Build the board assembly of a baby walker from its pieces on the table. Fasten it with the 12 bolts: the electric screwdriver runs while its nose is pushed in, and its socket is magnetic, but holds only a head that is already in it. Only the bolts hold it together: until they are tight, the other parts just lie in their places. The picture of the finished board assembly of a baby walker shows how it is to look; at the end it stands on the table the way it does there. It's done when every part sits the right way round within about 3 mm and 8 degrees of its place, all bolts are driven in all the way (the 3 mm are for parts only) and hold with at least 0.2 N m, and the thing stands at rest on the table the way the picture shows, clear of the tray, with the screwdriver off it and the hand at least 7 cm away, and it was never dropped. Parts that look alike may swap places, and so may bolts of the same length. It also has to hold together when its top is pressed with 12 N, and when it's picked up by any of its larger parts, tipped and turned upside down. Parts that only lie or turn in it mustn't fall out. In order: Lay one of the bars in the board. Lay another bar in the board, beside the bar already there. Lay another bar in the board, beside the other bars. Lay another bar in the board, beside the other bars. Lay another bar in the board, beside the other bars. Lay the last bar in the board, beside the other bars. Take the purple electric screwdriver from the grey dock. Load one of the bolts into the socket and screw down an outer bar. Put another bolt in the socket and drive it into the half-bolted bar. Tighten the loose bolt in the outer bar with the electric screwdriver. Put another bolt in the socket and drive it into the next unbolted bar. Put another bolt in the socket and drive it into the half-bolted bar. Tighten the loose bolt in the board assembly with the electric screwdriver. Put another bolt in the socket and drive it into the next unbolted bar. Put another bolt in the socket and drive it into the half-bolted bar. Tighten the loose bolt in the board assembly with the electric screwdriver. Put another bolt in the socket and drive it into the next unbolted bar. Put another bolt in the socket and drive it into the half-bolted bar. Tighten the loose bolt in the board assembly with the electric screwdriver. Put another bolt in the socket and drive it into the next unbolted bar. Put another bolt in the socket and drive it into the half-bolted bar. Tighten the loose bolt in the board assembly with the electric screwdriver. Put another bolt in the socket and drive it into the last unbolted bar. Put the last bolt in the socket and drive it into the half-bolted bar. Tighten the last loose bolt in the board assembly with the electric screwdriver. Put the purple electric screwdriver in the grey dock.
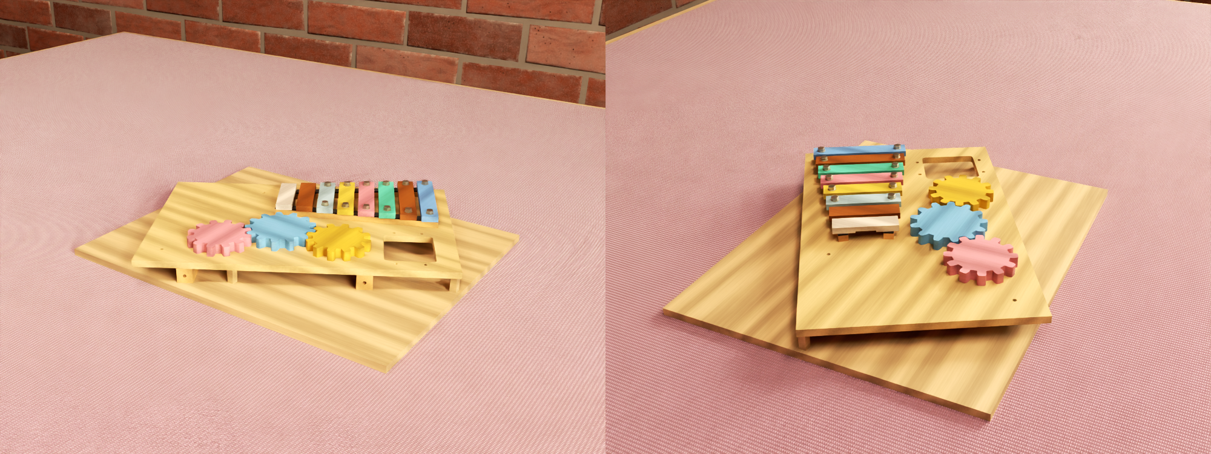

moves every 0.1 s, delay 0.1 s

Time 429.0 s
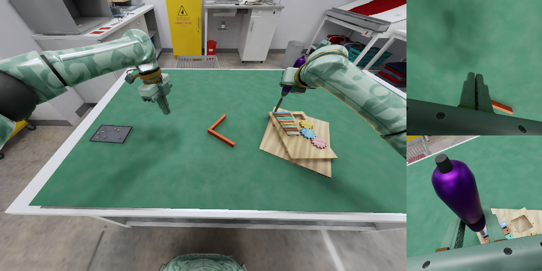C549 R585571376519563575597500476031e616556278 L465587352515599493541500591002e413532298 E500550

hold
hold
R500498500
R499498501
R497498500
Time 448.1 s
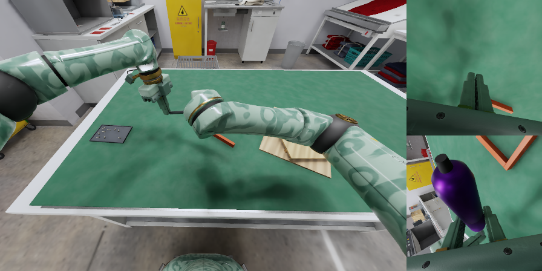C549 R496575341488560579509580441031e573558299 L465587352516599493541500591002e413532298 E500550

hold
hold
hold
hold
hold
hold
L499500499
hold
L499499500
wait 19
R500498499
R498499500
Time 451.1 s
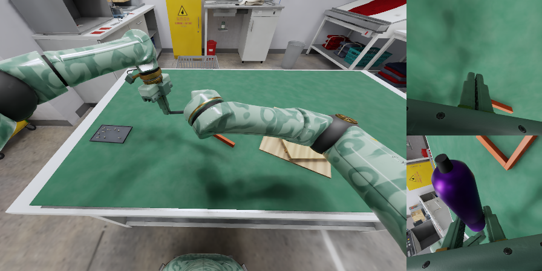C549 R496575341488560579509580441031e573558299 L465587353516599493541500591002e413532298 E500550

R498499500 L499500499500500501514
L501499499500500500506
L501499499500500500494
hold
R505496497 L495499501
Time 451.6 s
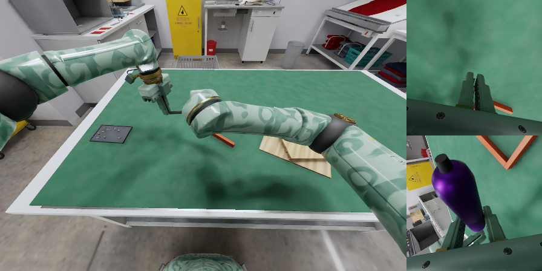C549 R496575341488560579510580441031e573558300 L465588353515599493541500591008e413532298 E500550

R515492493 L486499504
R526488494499498497500 L475501503501500501500
R536486502496495492500 L465505496502501503500
R542486510493492487500 L458507491502501504500
R545486515491489484500 L454508490502501504500
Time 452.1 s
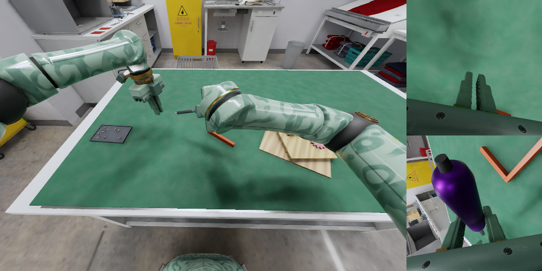C549 R509571341489564576520576438031e587553297 L452589353512599495542499591008e404533294 E500550

R547486516492488482500 L453510490502501505500
R548488516494488481500 L452513489502501505500
R549491516495488481500 L454515489502501505500
R551492518496488480500 L456517489502501505500
R551492519498488480500 L459519489501501504500
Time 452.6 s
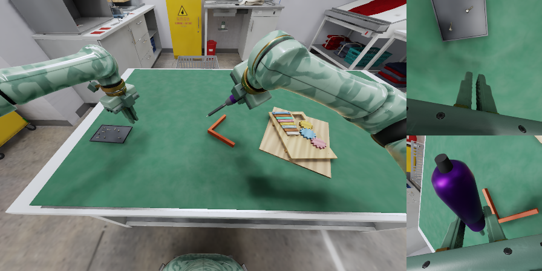C549 R535565350497577564558553438031e602545291 L427596347503600499544499590008e388536284 E500550

R551492520499488480500 L460519490501501504500
R551493520501487479500 L465517491502501504500
R551492520503487479500 L474513494502501503500
R551492520504488479500 L483509496
R552494522506488480500 L492504498500500501500
